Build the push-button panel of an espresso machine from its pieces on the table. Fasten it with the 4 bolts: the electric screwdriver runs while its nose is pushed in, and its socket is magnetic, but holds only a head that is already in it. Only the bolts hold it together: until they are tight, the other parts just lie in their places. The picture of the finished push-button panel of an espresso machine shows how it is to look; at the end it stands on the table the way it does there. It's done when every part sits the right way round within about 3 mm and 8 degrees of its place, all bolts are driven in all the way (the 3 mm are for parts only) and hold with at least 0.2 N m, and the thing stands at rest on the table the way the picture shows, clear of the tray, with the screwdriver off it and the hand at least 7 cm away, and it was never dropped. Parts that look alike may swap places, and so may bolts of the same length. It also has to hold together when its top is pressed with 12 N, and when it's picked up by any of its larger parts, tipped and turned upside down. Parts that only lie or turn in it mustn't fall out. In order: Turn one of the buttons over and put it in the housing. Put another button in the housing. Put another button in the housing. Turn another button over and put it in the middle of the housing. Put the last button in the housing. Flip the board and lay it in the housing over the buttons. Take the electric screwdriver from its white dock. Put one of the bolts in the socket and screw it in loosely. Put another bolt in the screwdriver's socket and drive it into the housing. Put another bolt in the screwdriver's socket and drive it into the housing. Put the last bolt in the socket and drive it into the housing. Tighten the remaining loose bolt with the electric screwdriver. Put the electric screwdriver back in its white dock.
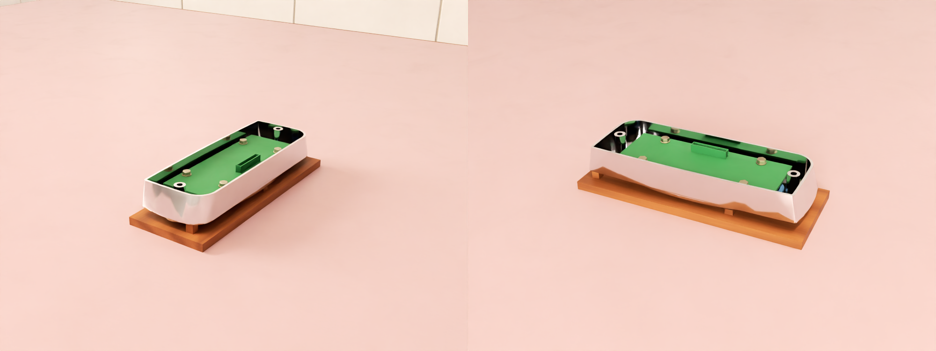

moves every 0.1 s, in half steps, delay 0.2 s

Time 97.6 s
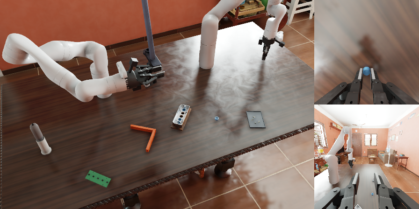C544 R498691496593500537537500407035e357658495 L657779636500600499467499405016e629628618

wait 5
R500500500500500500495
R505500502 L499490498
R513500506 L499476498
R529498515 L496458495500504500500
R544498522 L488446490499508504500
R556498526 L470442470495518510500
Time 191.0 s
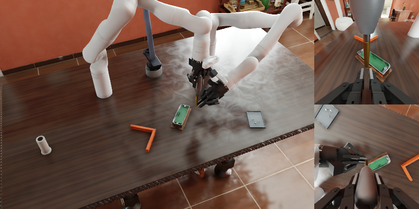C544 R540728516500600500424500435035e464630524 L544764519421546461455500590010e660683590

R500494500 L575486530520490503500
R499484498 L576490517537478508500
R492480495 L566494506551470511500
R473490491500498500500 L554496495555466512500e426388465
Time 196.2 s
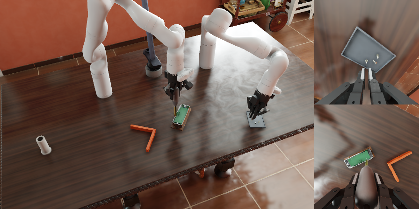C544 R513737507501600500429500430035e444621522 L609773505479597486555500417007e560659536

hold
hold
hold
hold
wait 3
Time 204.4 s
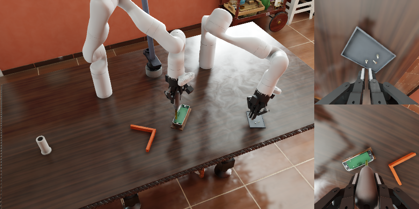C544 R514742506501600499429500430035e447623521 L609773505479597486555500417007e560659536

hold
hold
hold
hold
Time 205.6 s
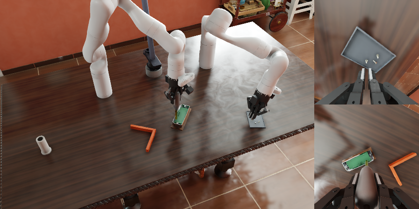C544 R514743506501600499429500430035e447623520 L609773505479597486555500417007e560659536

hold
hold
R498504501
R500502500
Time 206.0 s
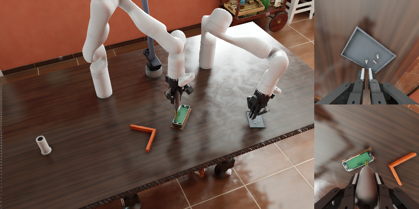C544 R514743506501600500429500430035e447624520 L609773505479597486555500417007e560659536

R500500500
R500498500
hold
hold
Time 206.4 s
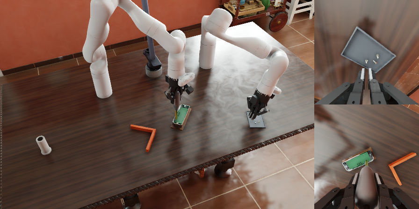C544 R514743506501600500429500430035e447623520 L609773505479597486555500417007e560659536

hold
hold
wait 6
R501500502498498501500
R503502509492498503500
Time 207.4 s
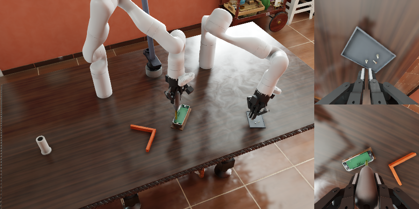C544 R514743506501600500429500430035e447623520 L609773505479597486555500417007e560659536

R506502517485500505500
R510504526479500508500
R511504530476500509500
R512506532474500510500
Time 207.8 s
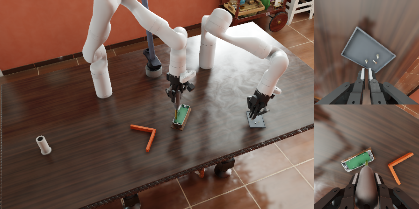C544 R515743509498600492429492430035e450623524 L609773505478597486555500417007e560659536

R512508532472500510500
R511508530474500510500
R511510530476500509500
R511510526477500508500
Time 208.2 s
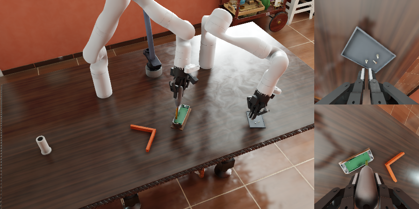C544 R518744516490595471430472434035e460623536 L609773505478597486555500417007e560659536

R511510524479500508500
R507510519482500504500
R505506513488498502500
R502498506
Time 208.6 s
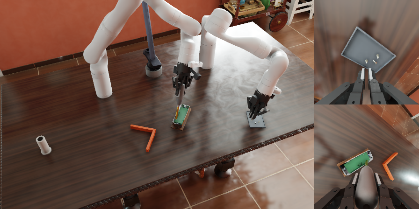C544 R520746521484588456432458440035e471627545 L609773505478597486555500417007e560659536

R501490502
R501486502500500500500
R500484500
R500486500
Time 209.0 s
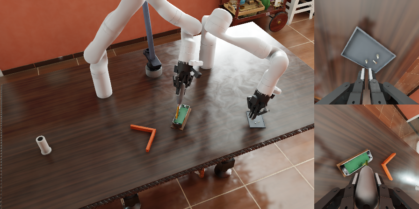C544 R520746522484587453433455441035e473628548 L609773505478597486555500417007e560659536

R500488500
hold
R500496500
hold
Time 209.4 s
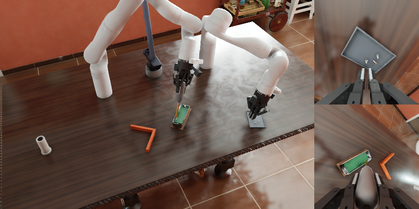C544 R520743522483586453433455441035e472627549 L609773505479597486555500417007e560659536

hold
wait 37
L500502500
L500506500
L500510500
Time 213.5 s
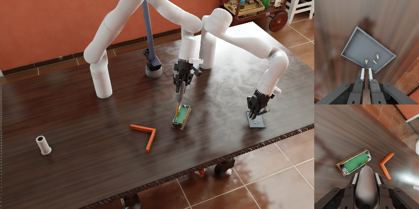C544 R520743522483586453433455441035e472627549 L609773505479597486555500417007e560659536

L501510502
L501510502
L503510501
L503510501
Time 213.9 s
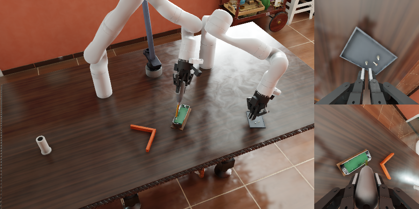C544 R520743522483586453433455441035e472627549 L609775505478597486555500417007e560660535

L502510499
L500510500
L500510500
L500508500
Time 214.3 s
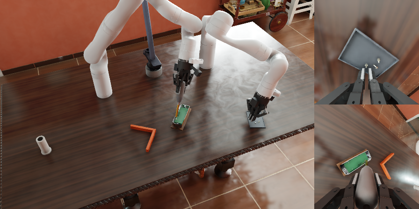C544 R520743522483586453433455441035e472627549 L610777505478597486555500417007e561661535

L500510500
L500508500
hold
L500500500
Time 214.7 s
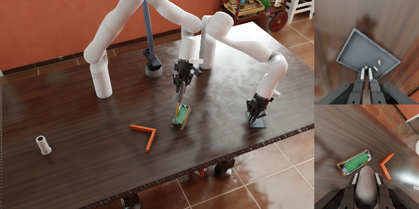C544 R520743522483586453433455441035e472627549 L610779505478597486555500417007e561662534

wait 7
L500500500500500500493
hold
hold
hold
hold
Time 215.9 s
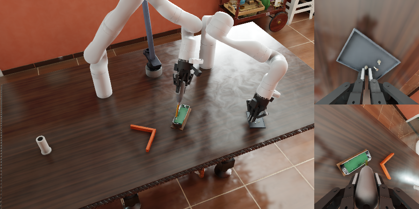C544 R520743522483586453433455441035e472627549 L610779505478597486555500417002e561662534

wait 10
R501486502 L500488500
R503474501499502498500 L498470501500502500500
R510462498503514490500 L492452501494514500500
R515462495506526483500 L481448505490530502500
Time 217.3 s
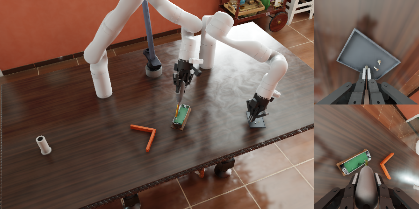C544 R520743522483586453433454441035e472627549 L610778505478597486555500417002e561661534

R521466492509538478500 L473460508484542504500e519444536
R525474493510544475500 L467478510482548504500e541438543
R528478494510546475500 L468492512480550503500e558440547
R526478495511546477500 L467494510477550502500e558444549
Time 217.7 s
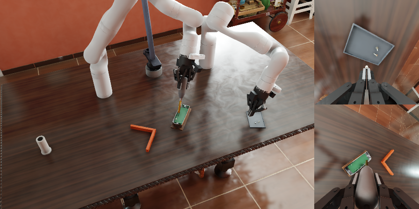C544 R523735521485590459419465452035e468624548 L606768506474595483538494408002e562652540

R526478495513544478500 L469496509477550502500e561454546
R525478493512544481500 L468496512477548502500e563460545
R526480490512546481500 L467498510475548501500e564466547
R525482493513548483500 L467498510472546500500e566472546
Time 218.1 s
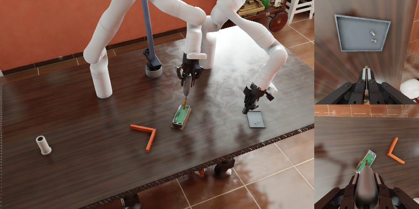C544 R528731520489595471403483481035e465623545 L599767508465592480502479402002e575640550

R524480491513548484500 L467498510472546500500e568478546
R528480496516548486500 L467498510472546500500e571484544
R528480496517548488500 L467498508470546500500e573490543
R523480494516546490500 L467498510470546498500e573496543
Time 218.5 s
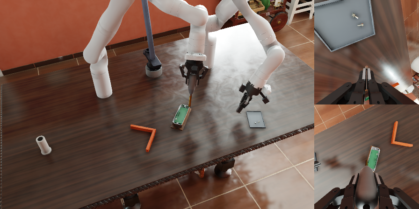C544 R534727519494598483401497515035e465624542 L592767510457587476469461413002e589634559

R521480494514542491500 L469496509467544497500e574500545
R518484496511532494500 L468496512465544498500e579506548
R512490498508522497500 L466498512465546498500e586514549
R506494500506514498500 L466496512463546497500e591524552
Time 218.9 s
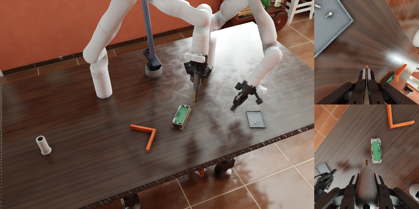C544 R539723518499600495412501547035e466625538 L585766512450582473443445439002e604633568

R502496499 L462496512459546498500e596534554
L460496513456546497500e604546558
L457498511456546495500e607562559
L457496511453546494500e607574559
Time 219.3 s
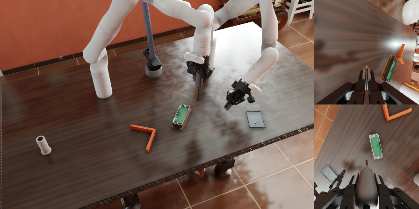C544 R541722517500600499418500557035e467626537 L578766515442575469427435479002e623637579

L459496511451546494500e598584554
L459498511449544493500
L461498510447542494500
L459496515447540494500
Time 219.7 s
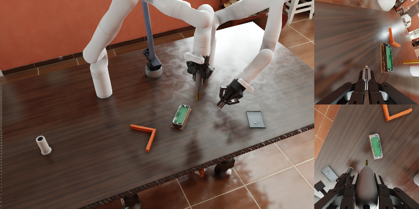C544 R541722517500600499418501557035e467626537 L568765517434567467425440528002e644652590

L461496514445538490500
L456498514445538490500
L454498508445534490500
L452498503450530493500
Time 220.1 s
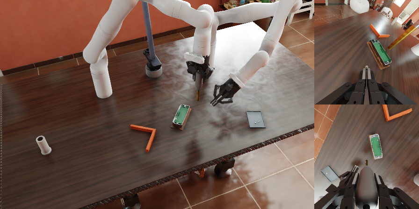C544 R541722517500600499418501557035e467626537 L560764520426557463437464569002e658669597

L447496496464522494500
L453496487479512495500
L458496485491506499500
L470498488
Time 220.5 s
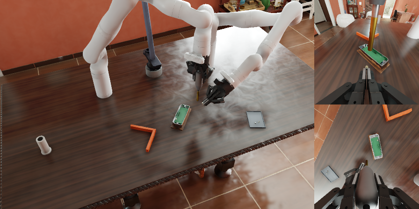C544 R541722517500600499418500557035e467626537 L550764521421548461454496588002e664686598

L485500493
hold
hold
hold
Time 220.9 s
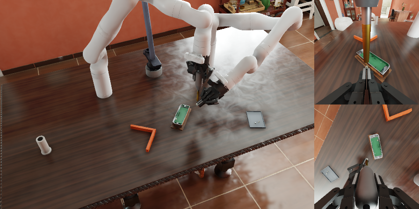C544 R541722517500600499418500557035e467626537 L543764518420546461456499590002e662689592

hold
hold
hold
L500500500499500498500
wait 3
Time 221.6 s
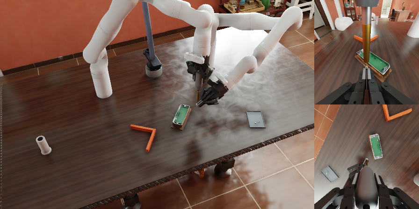C544 R541722517500600499418500557035e467626537 L543764518421547461456500590002e662689592

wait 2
R500502500
R497510499
R496516499
R497518499
R497514499
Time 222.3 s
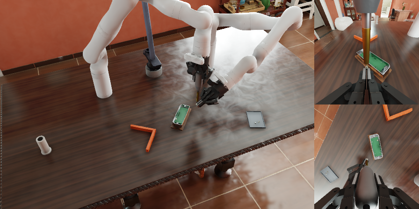C544 R541723517500600499418500557035e467626537 L543764519421547461456500590002e662688591

R497512499
R498508501 L500498500
R498506501
R498504501500490500500
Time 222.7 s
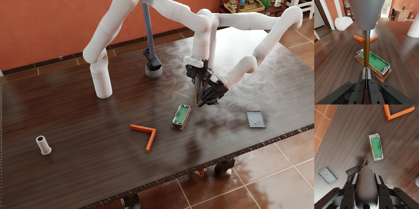C544 R540727517500600499418500557035e467627537 L543764519421547461456500590002e662688591

R500500500500474500500
R500500500500464500500
R500502500500462500500
R500502500500462500500
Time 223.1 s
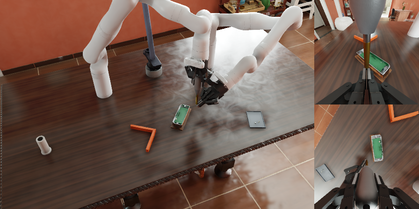C544 R540727517500600499411501546035e467627536 L543763518421547461456500590002e662688591

R500500500500460500500
R500500500500460500500
R500500500500462500500
R500500500500462500500
